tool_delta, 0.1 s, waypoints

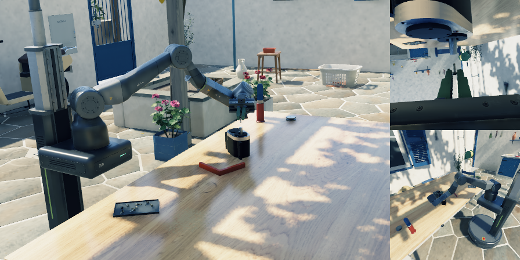R 167 518 1862, -15 27 -95, 99 0 -16, 8. Base. Camera 1441, -1 29 96, 100 5 0

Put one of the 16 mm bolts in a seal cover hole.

R519507494499499500492 B500500500
